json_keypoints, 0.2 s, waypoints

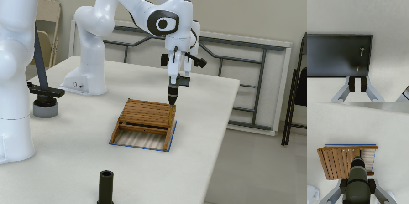R 525 -41 244, 0 0 -100, 11 -99 0, 37. L 442 762 34, 0 0 -100, -14 99 0, 10. Camera 830 -1692 751, -21 92 -34, 97 25 8
{"right": {"points": [524.5, -41.1, 364.5, 521.4, -12.7, 244.6, 527.8, -68.9, 244.4]}, "left": {"points": [441.6, 761.8, 154.4, 439.6, 776.8, 34.4, 443.9, 746.7, 34.4]}}

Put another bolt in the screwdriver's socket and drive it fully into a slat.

{"right": {"points": [524.5, -41.1, 364.5, 523.6, -30.0, 244.6, 526.0, -51.1, 244.5]}, "left": {"points": [441.3, 761.7, 154.2, 439.4, 776.8, 34.2, 443.7, 746.7, 34.2]}}
